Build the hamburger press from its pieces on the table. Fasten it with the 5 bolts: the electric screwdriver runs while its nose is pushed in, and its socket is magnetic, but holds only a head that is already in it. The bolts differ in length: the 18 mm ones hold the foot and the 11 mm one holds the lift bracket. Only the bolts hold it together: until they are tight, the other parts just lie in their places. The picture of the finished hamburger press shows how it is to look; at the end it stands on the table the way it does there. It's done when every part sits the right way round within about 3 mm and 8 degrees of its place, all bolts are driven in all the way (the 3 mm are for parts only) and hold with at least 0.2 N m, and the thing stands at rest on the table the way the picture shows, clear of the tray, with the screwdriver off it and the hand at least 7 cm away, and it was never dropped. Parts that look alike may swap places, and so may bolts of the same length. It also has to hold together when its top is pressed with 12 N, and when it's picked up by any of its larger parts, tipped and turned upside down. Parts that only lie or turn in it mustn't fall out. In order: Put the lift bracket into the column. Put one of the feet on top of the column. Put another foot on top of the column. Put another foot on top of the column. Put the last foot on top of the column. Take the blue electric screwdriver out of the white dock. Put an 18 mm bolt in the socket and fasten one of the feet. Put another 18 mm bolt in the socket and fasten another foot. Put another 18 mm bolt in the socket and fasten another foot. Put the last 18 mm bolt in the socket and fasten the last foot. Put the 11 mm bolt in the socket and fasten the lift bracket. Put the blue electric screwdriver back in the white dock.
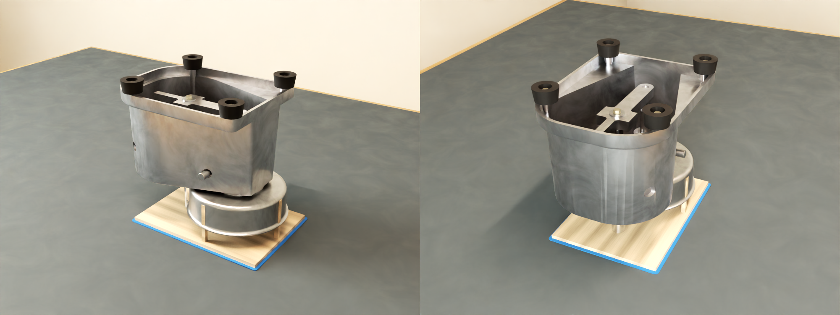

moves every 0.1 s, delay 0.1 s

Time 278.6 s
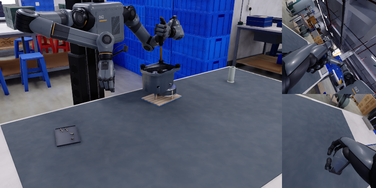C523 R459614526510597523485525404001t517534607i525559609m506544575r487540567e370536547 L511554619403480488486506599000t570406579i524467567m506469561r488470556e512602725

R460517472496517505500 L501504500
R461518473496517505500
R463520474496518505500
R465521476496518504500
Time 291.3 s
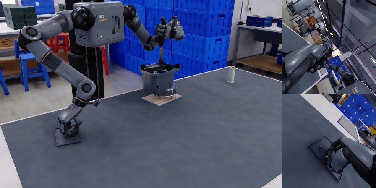C523 R419654499500600502422501438000t517539607i524552608m506544568r487541560e370559548 L512554619403478488486506599000t569406579i524467567m506470561r488470556e512602724

hold
R500499500 L499497500
R500491500 L499487500
R500482501 L500476499500500500500
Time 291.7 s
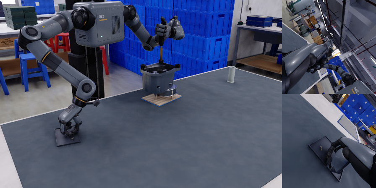C523 R420654499500600502422501438000t517539607i524552609m506544568r487541560e370559548 L512553619403478488486506599000t569406579i524467567m506470561r488470556e512602724

R503475502500498498500 L504468493501497503500
R509471504501496495500 L509464485502494507500
R519471508502493491500e496467500 L515468474502492510500
R529474512503490488500 L520475464503491512500e521493483
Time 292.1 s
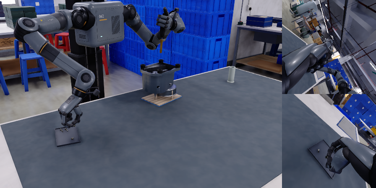C523 R424641502508600503426508433000t517539607i524551609m506544568r487541560e368546548 L516537612407469480479502598000t569406579i524467567m506470561r488470556e519597720

R537480516503489486500 L522484457503491513500
R542484521504490486500 L523490453503491513500
R544485523503490487500 L523494452503490512500
R544488525502490487500 L522500451503490511500e515490475
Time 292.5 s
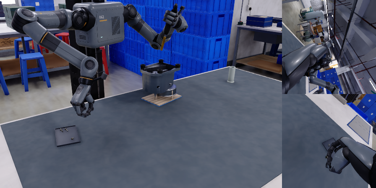C523 R442633510527596510441525423000t517539607i524551609m506544567r487541560e367540548 L527532591418453468467493594000t569406579i524467567m506470561r488470556e527595708

R544489525502491487500 L521504451503491510500
R544490525503491487500 L520507451503492510500
R543491526502491487500e505512496 L518510450503491511500
R542491528502491487500 L515513450504491511500e508489473
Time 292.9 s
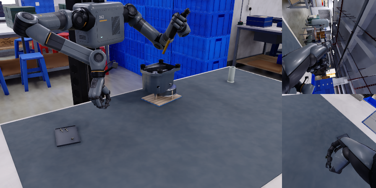C523 R460629520541590517456536417000t517539607i524551609m506544567r487541560e368544548 L535534572428444459460485590000t569406579i524467567m506470561r488470555e531593698

R541488528502490486500 L512517451504490511500
R539487529502490486500 L511520451504490511500
R539484528501490485500 L505523454505489512500
R539484528501489485500 L498530458505489513500
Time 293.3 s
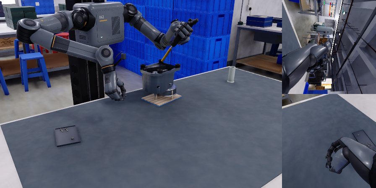C523 R481622535557578527480545413000t517539607i524551609m506544567r487541560e371553546 L541543548447435446450472582000t569406579i524467567m506470561r488470555e533589681

R536482525501489485500e506514499 L491533469504490511500
R533481521502490485500 L484532480503493508500
R530479517501491487500 L484526490502496504500
R526478512501493490500 L487518497
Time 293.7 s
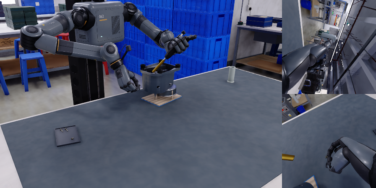C523 R496613544567564538504548413000t517539607i524551609m506544567r487541560e374559546 L537556538462431439446463576000t569406579i524467567m506470561r488470555e531587676

R519482506 L493508499
R512487502500499498500 L497502500501500501500
R505494501
hold
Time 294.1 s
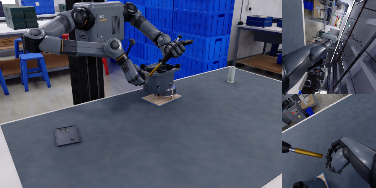C523 R502607546568560541509548413000t517539607i524551609m506544567r487541560e377561544 L535558538463431438446462575000t569406579i524467567m506470561r488470555e531588676

hold
R499499500t501502500
hold
hold
hold
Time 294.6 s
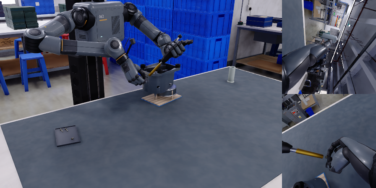C523 R502607546569560541509548413000t517539607i524552609m506544567r487541560e377561545 L535558538462431438446462575000t569406579i524467567m506470561r488470555e531587676

hold
L500500500
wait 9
Ri500496497
hold
hold
hold
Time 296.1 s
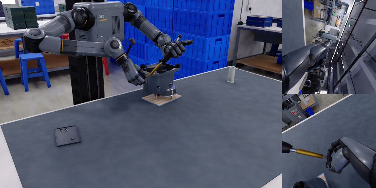C523 R502607546569560541509548413000t517539607i524552609m506544567r487541560e377561545 L535558538462431438446462575000t569406579i524467567m506470561r488470555e531588676

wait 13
R501498501
R502496502500500501500
R503495502501501502500
R504495502
R503496502
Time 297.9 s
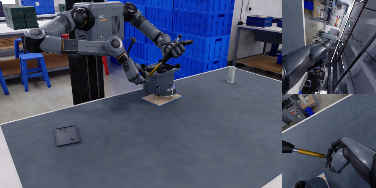C523 R503606547568561541508549413000t517539607i524552609m506544567r487541560e379561544 L535558538462431438446462575000t569406579i524467567m506470561r488470555e531588676

R502497500
hold
R502498500
R501498499
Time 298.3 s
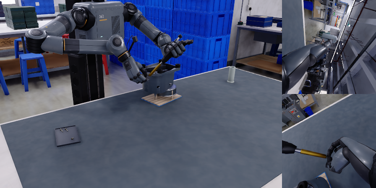C523 R504605547568561541507549413000t517539607i524552609m506544567r487541560e380561543 L535558538462431438446462575000t569406579i524467567m506470561r488470555e531588676

R501498498
R500499498
R500499499
R500499499500500501500
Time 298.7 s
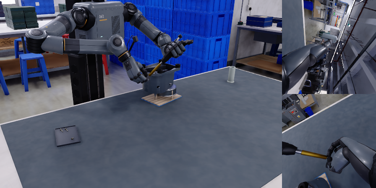C523 R504605546568561541507549413000t517539607i524552609m506544567r487541560e380561543 L535558538462431438446462575000t569406579i524467567m506470561r488470555e531588676

R500499498
R500500499503503500500
R499500501508507499500
R499500503511510500500
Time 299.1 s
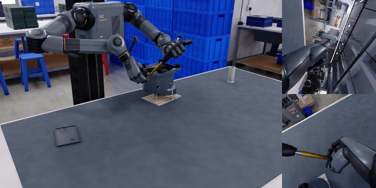C523 R504605545569560541504553415000t516539607i524551609m506544568r487541560e380562543 L535558538463431438446462575000t569406579i524467567m506470561r488470555e531588676

R499500503512511500500e502502499
R500500503512504500500
R501500502512494501500
R500499501512488501500
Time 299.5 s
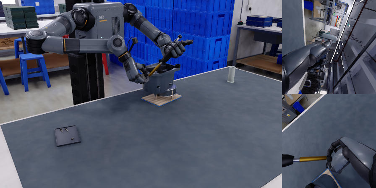C523 R504605547572552545497567426000t517539607i524551609m506544567r487541560e380561543 L535558538463431438446462575000t569406579i524467567m506470561r488470555e532587676

R500500500513487501500
R500500500513487501500
R500499500513487501500
R500499500513488501500
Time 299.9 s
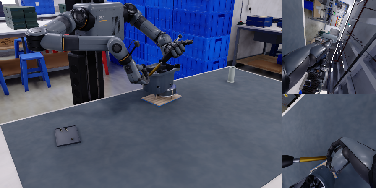C523 R504605547561542567509580441000t517539607i524552609m506544567r487541560e383559542 L535558538462431438446462575000t569406579i524467567m506470561r488471555e532587676

R500500499513488501500
R500500499513487501500
R501500500513487501500
R501500500513487501500
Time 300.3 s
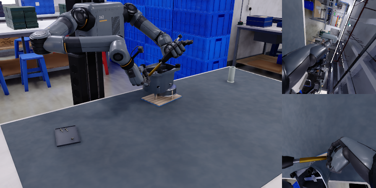C523 R504605547546527584517590461000t517539607i524552609m506544567r487541560e390565541 L535558538463431438446461575000t569406579i524467567m506470561r488471555e532587676

R500500500513487502500
R500500500512487502500
R500501500512487501500t501503499
R500501500513487501500
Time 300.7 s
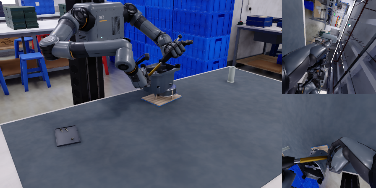C523 R504605547528510595521596483000t517539607i524552609m506544567r487541560e401570540 L535558538463431438446461575000t569406579i524467567m506470561r488471555e532587676

R500501500512487501500
R501500500507490498500
R502500500501494495500
R501499500498497495500
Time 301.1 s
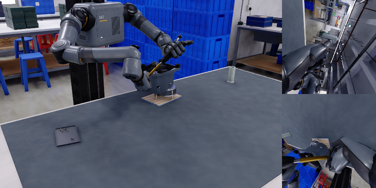C523 R504605546512496599524597501000t517539607i524552609m506544567r487541560e410573541 L535558538463431438446461575000t569406579i524467567m506470561r488471555e532587676

hold
R498500501
R497502500
R498502500
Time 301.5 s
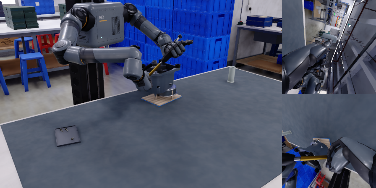C523 R504605546510498599527596499000t517539607i524552609m506544567r487541560e410573541 L535558538463431438446461575000t569405579i524467567m506470561r488471555e532587676

hold
hold
hold
hold
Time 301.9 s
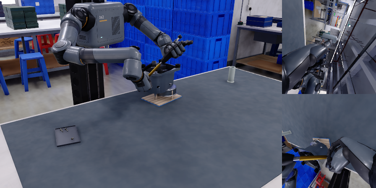C523 R504605546510498599527596499000t517539607i524552609m506544567r487541560e410573541 L535558538463431438446461575000t569405579i524467567m506470561r488471555e532587676

hold
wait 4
R499501500t501502499i500497498
Rt500501500i500499500
Rt500499500i500501500
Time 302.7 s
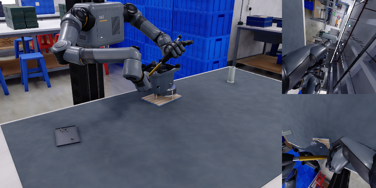C523 R504606546510498599527596499000t518539607i524552609m506544567r487541560e410573541 L535558538463431438446462575000t569405579i524467567m506470561r488471555e532587676

Rt500499500i500502500
R499500501t500498500i500502500
Rt500497500i500503500
Rt500496500i500504500
